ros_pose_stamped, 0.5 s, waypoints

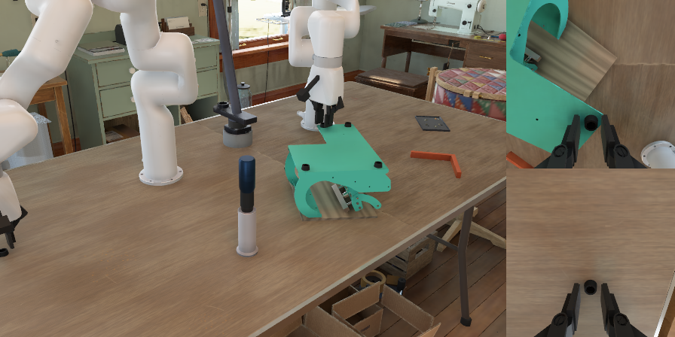R 176 -788 39, 0 0 -100, 0 -100 0, 28. L 313 73 162, 0 0 -100, -100 0 0, 28. Camera 1173 -911 616, -69 58 -43, 64 77 0
right_pose: {position: {x: 0.1761, y: -0.7875, z: 0.0388}, orientation: {x: 1.000, y: -0.001, z: 0.000, w: 0.001}}
right_gripper: {position: 0.0280}
left_pose: {position: {x: 0.3135, y: 0.0725, z: 0.1620}, orientation: {x: 0.708, y: -0.706, z: 0.001, w: 0.000}}
left_gripper: {position: 0.0282}

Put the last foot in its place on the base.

right_pose: {position: {x: 0.1753, y: -0.7875, z: 0.0274}, orientation: {x: 1.000, y: -0.002, z: 0.000, w: 0.001}}
right_gripper: {position: 0.0281}
left_pose: {position: {x: 0.3135, y: 0.0725, z: 0.1620}, orientation: {x: 0.708, y: -0.707, z: 0.002, w: 0.000}}
